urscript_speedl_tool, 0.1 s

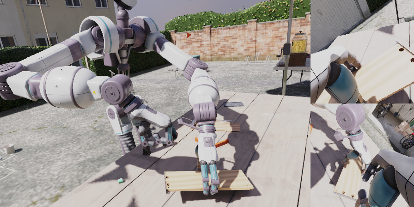R -27 368 639, -4 100 0, 99 4 -12, 11, tips 24 36 134, 26 81 135, 8 55 93. L 128 521 642, -9 100 -2, -2 2 100, 98, tips 22 0 153, 30 -118 155, 6 -119 154. Base. Camera 1352, -3 31 95, 99 11 0

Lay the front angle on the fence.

speedl(in_tool([0.024, 0.000, -0.197, -0.05, 0.02, 0.14]), a=5) # right
rq_move(232) # right
set_thumb([0.000, 0.000, 0.000]) # right
set_index([0.000, 0.000, 0.000]) # right
set_middle([0.000, 0.000, 0.000]) # right
speedl(in_tool([-0.072, 0.167, -0.081, 0.04, -0.05, 0.09]), a=5) # left
rq_move(77) # left
set_thumb([0.000, 0.000, 0.000]) # left
set_index([0.000, 0.000, 0.000]) # left
set_middle([0.000, 0.000, 0.000]) # left
set_base([0.000, 0.000, 0.00])
